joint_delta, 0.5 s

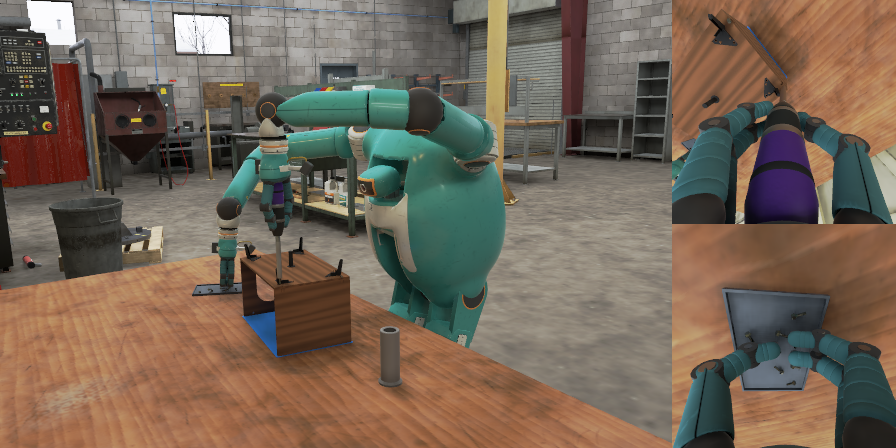R joints 70 69 -89 92 -98 54 150, 474 -348 775, 11 1 -99, 32 94 5, 7, tips 0 -12 130, 12 12 131, -12 12 131. L joints 106 53 -85 74 -73 89 83, 549 183 1066, 1 -1 -100, 77 64 0, 21, tips 0 20 144, 12 -19 146, -12 -18 146. Torso joints 485. Base. Camera 1099 1338 1319, -51 -84 -20, -85 52 -3

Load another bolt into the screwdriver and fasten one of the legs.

R486487498485488483507499t500500500i500501500m500499500 L496505499515498494509486t500470485i500525489m500522491 B500500500
